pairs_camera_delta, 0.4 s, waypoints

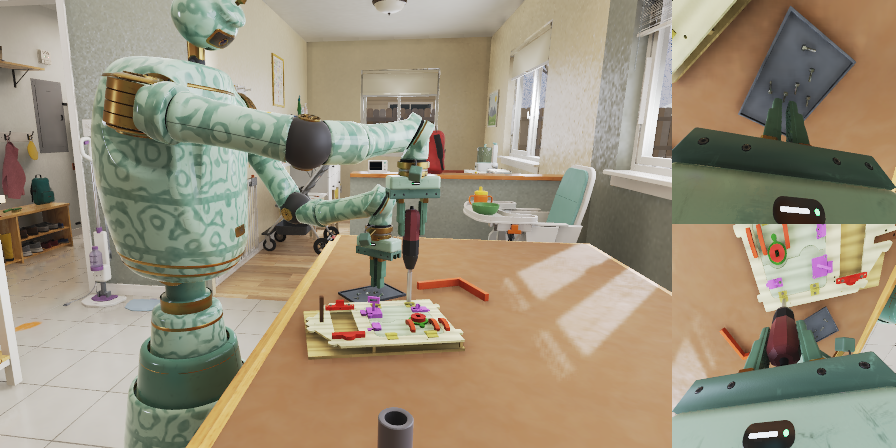R 168 13 982, 1 98 20, -99 3 -11, 34. L 108 152 1139, -1 98 20, -75 -14 65, 8. Base. Camera 410, 0 -98 -20

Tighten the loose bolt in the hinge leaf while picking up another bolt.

R: position x=+0 y=+5 z=+0 rotation rx=-0.2 ry=+0.0 rz=+0.2 grip=-10 | L: position x=+1 y=+3 z=+1 rotation rx=+0.0 ry=+2.0 rz=+0.4 grip=+1
